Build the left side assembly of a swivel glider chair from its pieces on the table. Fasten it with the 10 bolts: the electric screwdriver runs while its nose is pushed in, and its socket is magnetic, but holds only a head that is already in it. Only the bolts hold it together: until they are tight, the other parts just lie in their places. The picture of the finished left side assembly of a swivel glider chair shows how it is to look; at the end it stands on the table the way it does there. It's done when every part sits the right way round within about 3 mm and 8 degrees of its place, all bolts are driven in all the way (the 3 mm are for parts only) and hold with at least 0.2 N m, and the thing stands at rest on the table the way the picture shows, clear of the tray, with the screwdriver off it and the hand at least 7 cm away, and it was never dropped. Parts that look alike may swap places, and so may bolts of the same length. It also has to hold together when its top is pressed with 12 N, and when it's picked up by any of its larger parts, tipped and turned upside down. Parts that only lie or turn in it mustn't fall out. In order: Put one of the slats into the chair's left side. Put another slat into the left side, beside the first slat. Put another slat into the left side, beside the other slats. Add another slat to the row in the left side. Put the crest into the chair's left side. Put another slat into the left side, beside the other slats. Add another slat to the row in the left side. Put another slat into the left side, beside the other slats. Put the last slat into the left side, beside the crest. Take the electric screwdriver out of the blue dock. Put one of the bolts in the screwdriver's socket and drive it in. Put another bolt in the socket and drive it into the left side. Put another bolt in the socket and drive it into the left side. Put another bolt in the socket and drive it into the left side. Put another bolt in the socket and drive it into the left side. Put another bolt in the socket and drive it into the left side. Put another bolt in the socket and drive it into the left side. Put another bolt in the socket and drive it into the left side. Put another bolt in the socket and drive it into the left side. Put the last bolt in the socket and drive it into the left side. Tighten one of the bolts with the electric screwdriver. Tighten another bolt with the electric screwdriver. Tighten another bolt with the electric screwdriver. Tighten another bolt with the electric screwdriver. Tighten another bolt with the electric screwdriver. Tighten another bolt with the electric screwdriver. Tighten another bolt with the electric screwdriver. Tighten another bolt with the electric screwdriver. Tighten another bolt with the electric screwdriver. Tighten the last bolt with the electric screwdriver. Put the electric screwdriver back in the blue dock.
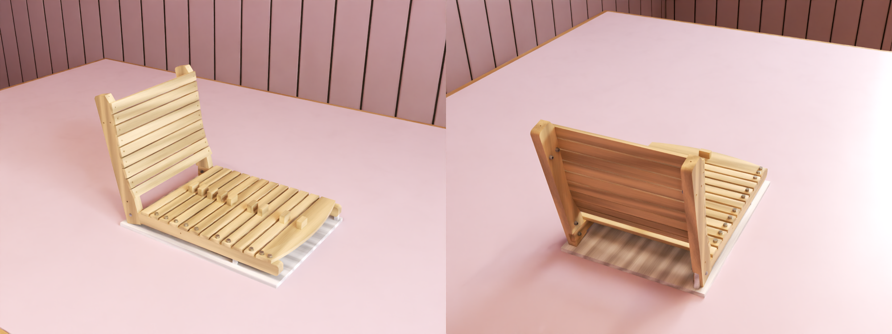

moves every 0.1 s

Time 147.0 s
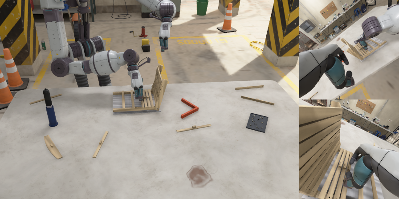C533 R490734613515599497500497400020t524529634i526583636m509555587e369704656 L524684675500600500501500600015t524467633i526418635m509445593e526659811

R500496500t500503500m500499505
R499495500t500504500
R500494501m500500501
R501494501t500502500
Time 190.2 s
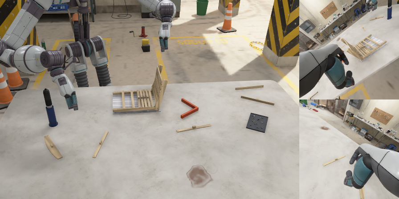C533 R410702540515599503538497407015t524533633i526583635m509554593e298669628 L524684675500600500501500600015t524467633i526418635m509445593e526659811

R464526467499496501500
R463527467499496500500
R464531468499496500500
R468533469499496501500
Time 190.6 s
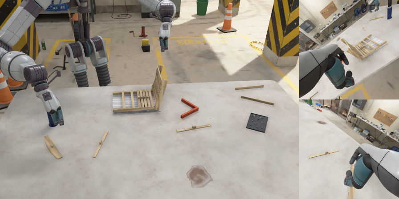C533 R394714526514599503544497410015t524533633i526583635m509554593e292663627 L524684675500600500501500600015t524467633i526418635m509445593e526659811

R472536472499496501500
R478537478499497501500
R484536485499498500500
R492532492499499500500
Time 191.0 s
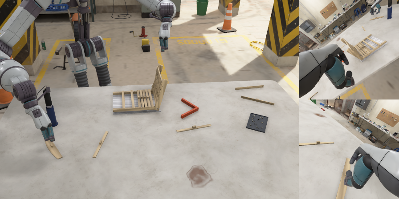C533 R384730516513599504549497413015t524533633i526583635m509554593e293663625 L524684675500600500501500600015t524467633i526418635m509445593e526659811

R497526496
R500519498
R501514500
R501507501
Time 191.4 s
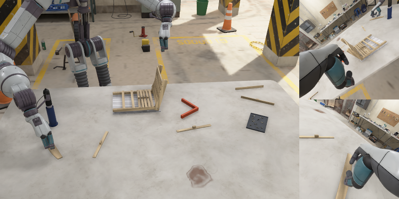C533 R383739515513599503549497413015t524533633i526583635m509554593e296666626 L524684675500600500501500600015t524467633i526418635m509445593e526659811

R500502501
hold
hold
hold
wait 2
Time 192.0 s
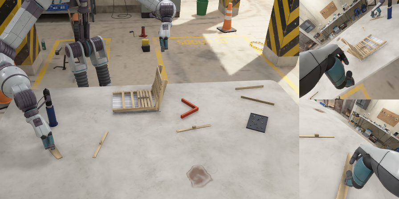C533 R383739515513599503549496413015t524533633i526583635m509554593e296667626 L524684675500600500501500600015t524467633i526418635m509445593e526659811

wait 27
R500502501500499500500
R500505501499499500500
R500507501
R499507501
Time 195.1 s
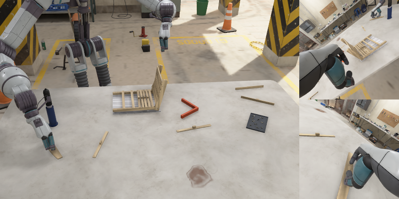C533 R383741515513599502550496413015t524533633i526583635m509554593e297667627 L524684675500600500501500600015t524467633i526418635m509445593e526659811

R499505500
hold
R500501500
Rt500502500i500498500
Rt500504500i500496500
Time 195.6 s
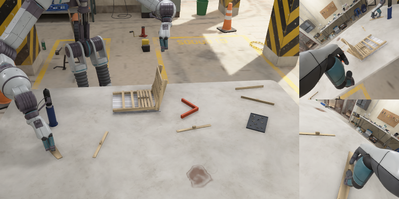C533 R383742515513599502550496413015t524533633i526583635m509554593e297667627 L524684675500600500501500600015t524467633i526418635m509445593e526659811

Rt500504500i500496500
Rt500503500i500496500
Rt500502500i500496500
Rt500502500i500496500
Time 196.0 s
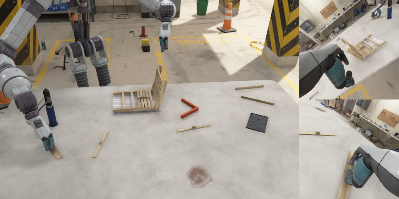C533 R383742515513599502550496413008t524538633i526577635m509554593e297667627 L524684675500600500501500600015t524467633i526418635m509445593e526659811

Rt500502500i500496500
Rt500503500i500498500
Rt500499500i500499500
Rt500501499i500498499m500500499
Rt501503499i501496498m500500496
Rt501504499i501495498
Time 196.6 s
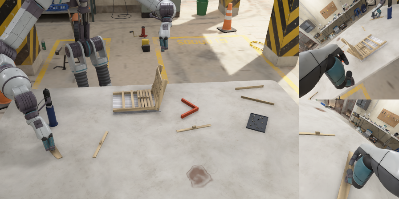C533 R383742515513599502550496413004t524539632i527574635m509554590e297668627 L524684675500600500501500600015t524467633i526418635m509445593e526659811

Rm500500496
Rt501505499i501495498m500500496
Rm500500496
Ri501495498m500500496
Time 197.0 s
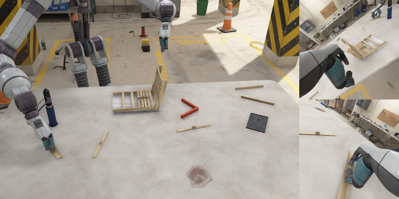C533 R383742515513599502550496413004t524540633i527573635m509554585e297668627 L524684675500600500501500600015t524467633i526418635m509445593e526659811

Rt500505498m500500496
Rm500500496
Rm500500497
Rm500501497
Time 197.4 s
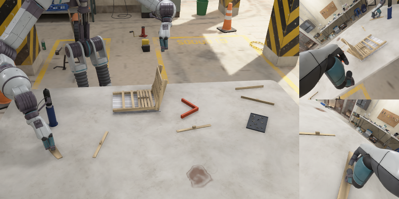C533 R383742515513599502550496413003t524540633i527573635m509554580e297668627 L524684675500600500501500600015t524467633i526418635m509445593e526659811

hold
Rm500501499
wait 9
R500494500
R500483500
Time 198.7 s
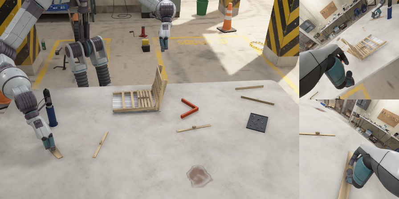C533 R383742515513599502550496413004t524540633i527573635m509556579e297667627 L524684675500600500501500600015t524467633i526418635m509445593e526659811

R502470502500502500500
R505461506501503500500t501505499
R508456512501503500500
R512456520500503500500
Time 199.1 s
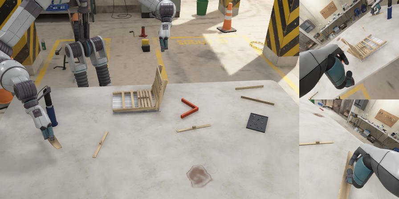C533 R385726518513599502546496412004t524540633i527573635m509556579e292663627 L524684675500600500501500600015t524467633i526418635m509445593e526659811

R516459526500504500500t501505498
R519462530501505500500
R523465532501505500500
R526469535501505501500
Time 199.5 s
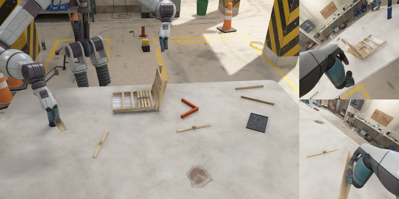C533 R393709530513599501540495408004t524540633i527573635m509556579e288662630 L524684675500600500501500600015t524467633i526418635m509445593e526659811

R528472536501505501500
R529475536501505500500
R529479537501506500500
R529482538501506500500
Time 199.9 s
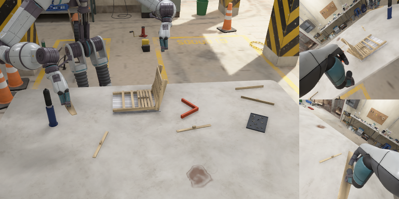C533 R405698546513599500532496405004t524540633i527573635m509556579e293667631 L524684675500600500501500600015t524467633i526418635m509445593e526659811

R530487540501506500500
R530491541501505500500
R530497542501505500500
R530503542501506500500
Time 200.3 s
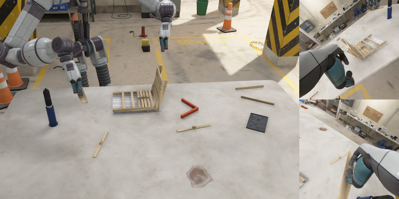C533 R417693563514599499523496403004t524540633i527573635m509556579e302676633 L524684675500600500501500600015t524467633i526418635m509445593e526659811

R531508542501506501500
R533510542500506501500e533524510
R531515541500505500500
R528520538501505500500
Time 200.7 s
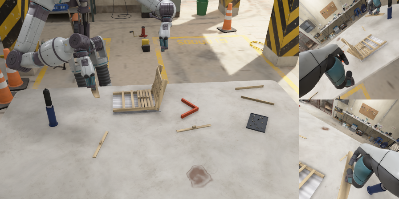C533 R431698581514599498514496401004t524540633i527573635m509556579e315687639 L525684675500600500501500600015t524467633i526418635m509445593e526659811

R525525537501505500500
R525526536500505500500e524521521
R525528536500505500500
R525530534501504500500
